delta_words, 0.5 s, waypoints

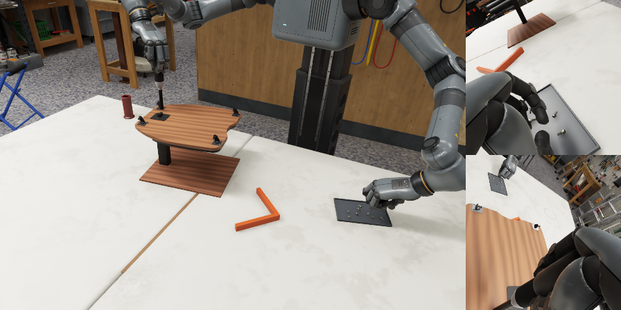R -223 320 996, -2 100 -8, 63 -5 -78, 18, tips 14 27 122, 25 63 124, 6 61 124, -14 43 57. L 426 610 708, -2 97 23, 97 7 -23, 0, tips 17 -35 107, 25 -58 109, 6 -44 75, -13 -41 67. Base. Camera 1406, 1 54 84, 100 -2 0

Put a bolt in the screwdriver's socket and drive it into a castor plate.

R left 3 down 17 away 1 tipaway 1 close 15t507536485i498481493m500483492r500500500 L left 2 down 1 near 1 tipaway 0t500500500i500500500m500500499r500500500 B500500500
